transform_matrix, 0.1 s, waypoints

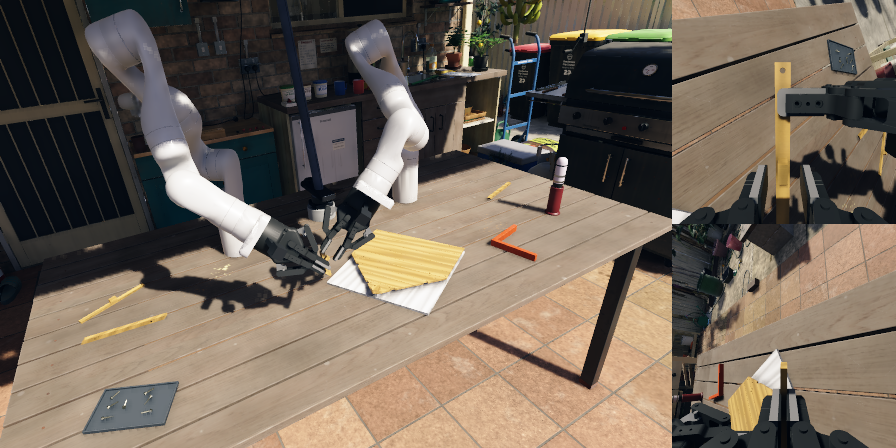R 533 -257 175, 44 68 -59, -1 -65 -76, 4. L 489 -198 176, -1 -66 -75, -44 -67 60, 27. Camera 1196 -535 641, -80 39 -46, 47 88 -7
right matrix: 0.898 -0.008 0.440 0.533 -0.337 -0.654 0.677 -0.257 0.282 -0.756 -0.590 0.175; gripper: 0.004
left matrix: 0.898 -0.439 -0.014 0.489 -0.338 -0.671 -0.660 -0.198 0.280 0.598 -0.751 0.176; gripper: 0.027

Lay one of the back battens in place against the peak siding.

right matrix: 0.898 -0.008 0.440 0.533 -0.337 -0.654 0.677 -0.257 0.282 -0.756 -0.590 0.174; gripper: 0.000
left matrix: 0.898 -0.441 -0.012 0.489 -0.338 -0.669 -0.662 -0.203 0.284 0.598 -0.749 0.171; gripper: 0.026
